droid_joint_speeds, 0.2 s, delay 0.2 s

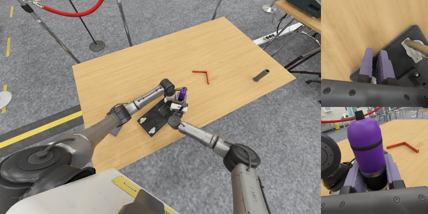R joints 54 11 -101 88 -44 -75 -73, 554 65 923, 98 21 5, 21 -98 1, 35. L joints 33 15 -36 74 42 -79 140, 578 117 791, 13 -31 -94, -93 -38 0, 11. Torso joints 392. Base. Head 29 68. Camera 211 28 1516, 33 18 -92, 48 -88 0

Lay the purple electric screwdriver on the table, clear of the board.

[-1.44, -0.02, 1.94, -0.01, -1.07, 1.23, -1.10, 1.00, -0.01, 0.02, 0.00, 0.03, 0.00, -0.01, 0.00, 0.88, -0.001, 0.000, 0.000, 0.00, 0.00, 0.00]
